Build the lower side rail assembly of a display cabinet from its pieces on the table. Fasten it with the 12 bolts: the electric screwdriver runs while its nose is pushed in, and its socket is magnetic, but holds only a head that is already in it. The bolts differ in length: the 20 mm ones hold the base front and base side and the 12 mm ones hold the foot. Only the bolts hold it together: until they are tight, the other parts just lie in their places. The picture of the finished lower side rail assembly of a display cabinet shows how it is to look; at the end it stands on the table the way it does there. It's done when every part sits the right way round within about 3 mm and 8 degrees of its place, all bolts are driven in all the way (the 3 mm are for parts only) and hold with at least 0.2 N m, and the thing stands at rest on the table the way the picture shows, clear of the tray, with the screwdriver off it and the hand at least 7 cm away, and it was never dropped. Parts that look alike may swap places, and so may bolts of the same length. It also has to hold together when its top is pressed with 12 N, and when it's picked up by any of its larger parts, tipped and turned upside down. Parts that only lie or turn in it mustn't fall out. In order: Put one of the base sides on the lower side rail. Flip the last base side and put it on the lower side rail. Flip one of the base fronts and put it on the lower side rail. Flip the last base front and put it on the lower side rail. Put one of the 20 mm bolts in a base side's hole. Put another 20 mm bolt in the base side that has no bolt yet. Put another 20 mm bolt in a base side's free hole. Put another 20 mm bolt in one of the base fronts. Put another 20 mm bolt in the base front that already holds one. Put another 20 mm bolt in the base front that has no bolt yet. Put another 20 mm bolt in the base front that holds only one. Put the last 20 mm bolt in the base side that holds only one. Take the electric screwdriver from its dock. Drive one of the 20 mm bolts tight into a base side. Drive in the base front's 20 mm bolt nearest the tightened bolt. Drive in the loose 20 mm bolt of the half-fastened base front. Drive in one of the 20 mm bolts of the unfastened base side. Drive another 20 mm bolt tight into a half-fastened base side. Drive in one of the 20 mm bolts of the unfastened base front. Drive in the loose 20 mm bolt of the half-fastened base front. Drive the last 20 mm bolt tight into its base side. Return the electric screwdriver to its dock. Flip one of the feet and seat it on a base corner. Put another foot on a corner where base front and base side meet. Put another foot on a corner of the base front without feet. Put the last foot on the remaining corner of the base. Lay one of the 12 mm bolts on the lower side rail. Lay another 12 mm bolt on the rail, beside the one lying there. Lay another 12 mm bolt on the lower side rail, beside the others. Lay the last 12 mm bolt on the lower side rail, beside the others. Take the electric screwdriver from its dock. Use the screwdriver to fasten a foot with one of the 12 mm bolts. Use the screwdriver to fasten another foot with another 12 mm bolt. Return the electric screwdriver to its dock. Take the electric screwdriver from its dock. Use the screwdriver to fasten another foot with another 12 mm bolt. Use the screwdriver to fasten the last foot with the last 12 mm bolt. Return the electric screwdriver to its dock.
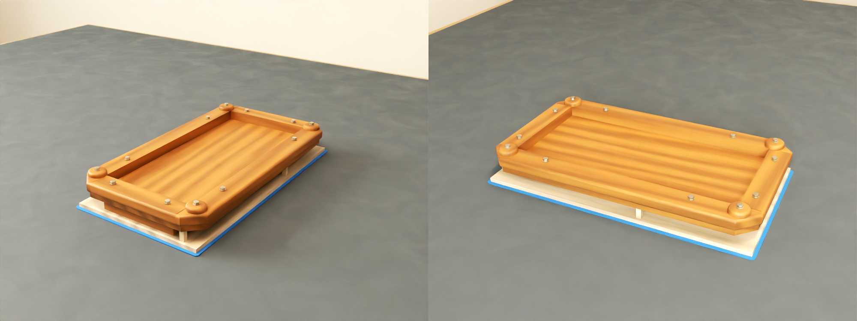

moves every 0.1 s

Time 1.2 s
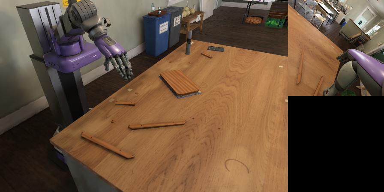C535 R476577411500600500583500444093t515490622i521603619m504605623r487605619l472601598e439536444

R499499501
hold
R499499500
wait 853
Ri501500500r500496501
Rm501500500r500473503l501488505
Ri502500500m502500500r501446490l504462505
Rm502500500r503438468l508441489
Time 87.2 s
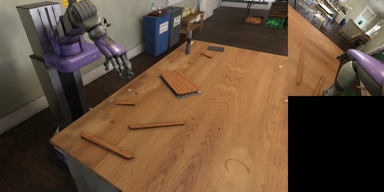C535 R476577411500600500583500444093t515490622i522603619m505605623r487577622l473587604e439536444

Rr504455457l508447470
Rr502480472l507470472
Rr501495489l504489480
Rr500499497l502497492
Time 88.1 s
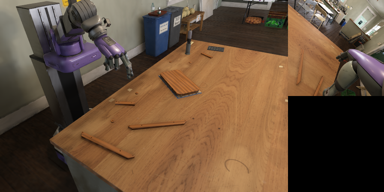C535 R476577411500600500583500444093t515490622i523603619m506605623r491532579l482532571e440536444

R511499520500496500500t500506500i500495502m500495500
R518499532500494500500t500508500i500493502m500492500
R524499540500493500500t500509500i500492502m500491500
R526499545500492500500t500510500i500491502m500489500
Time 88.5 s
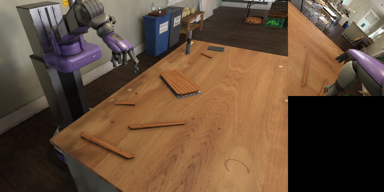C535 R482577420500600500586500449085t515498622i523597621m506598623r491531579l482532571e444536453

R527499547500491500500t500511500i500493502m500489500
R527499547500491500500t500511500i500492501m500489500
R526499546501491499500t500509500i500491501m500489500
R526499546501491499500t500506500i500490500m500489500
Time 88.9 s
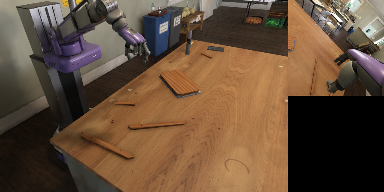C535 R495577442500600499592500461057t515512622i523586623m506583623r491531579l482532571e452536467

R526499545501491500500t500505500i500489500m500495500
R527499546501491500500t500505500m500495500
R526499545501492500500t500506500i500498500
R526502546500491499500t500499500i500498500m500499500
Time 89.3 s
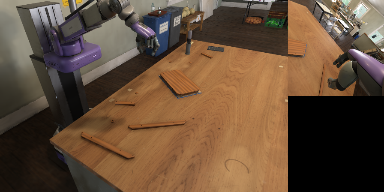C535 R506577460500600500596500473042t515518622i523575623m506575623r491531579l482532571e461537480

R525506545500491499500t500506498i500493499m500494498r500499497l501500499
R525515542501492500500t501519495i499486498m500488497r501499496l501499496
R523525538501493500500t503530490i499484497m500484495r501499496
R520534534501493500500t500496501i501505500m500505501r500501500l500500502
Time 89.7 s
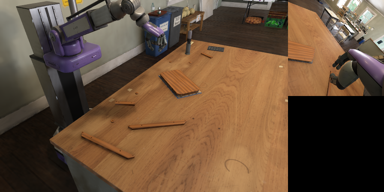C535 R516583478500600500599500484013t516536618i523563621m506564620r492531576l482532567e469542492

R517538529500494499500i501511502l500501502
R515541525500495499500l500501502
R513544524500495500500l500501502
R512545524501495500500i500501500
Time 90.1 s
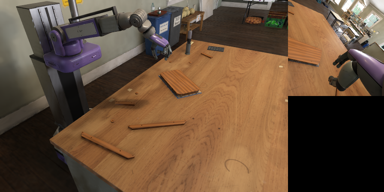C535 R523601489500600500600500492037t515522621i524574623m506574622r491532578l482532569e474556500

R512543523501496499500r500499500
R511538520500497499500
R510531518500497500500
R506519511500498500500
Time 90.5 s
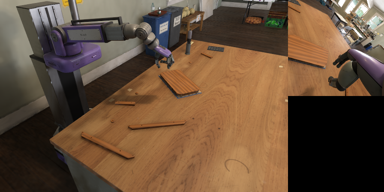C535 R528617498500600500600500497038t515521622i524574623m506574622r491531579l482532570e478570506

hold
hold
R498499500
hold
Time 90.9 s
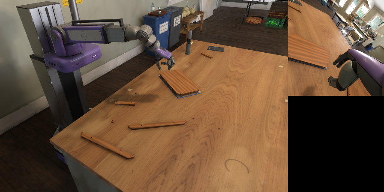C535 R529619499500600500600500498038t515521622i524574623m506574622r491531579l482532570e479572507

hold
B501505500
B502514500
B503526500
